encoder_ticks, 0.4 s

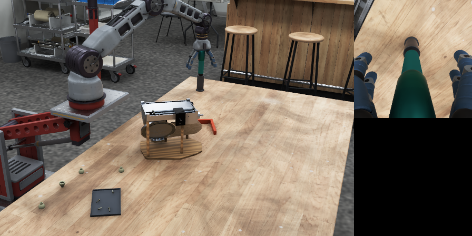R joints -66 54 60 -1 65 26, 598 664 149, 2 1 -100, 77 64 2, 126, tips 18 -74 146, 18 74 147, -18 74 147, -18 -74 147. Torso joints 380. Base. Camera 1390 -1491 825, -36 84 -40, 91 41 2
1301,2663,2731,2036,2789,2346,126,18,-74,146,18,74,147,-18,74,147,-18,-74,147,380,0,0,2048

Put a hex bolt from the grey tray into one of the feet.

1302,2632,2685,2037,2865,2346,126,18,-74,146,18,74,147,-18,74,147,-18,-74,147,380,0,0,2048
